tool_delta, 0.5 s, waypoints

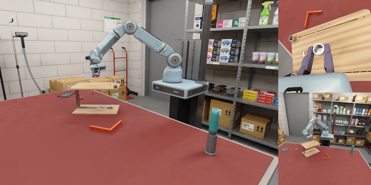R -307 206 1222, 7 64 -77, -99 15 3, 25. Base. Camera 450, 0 26 97, 100 -1 0

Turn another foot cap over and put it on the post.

R463603456470528503496 B500499500
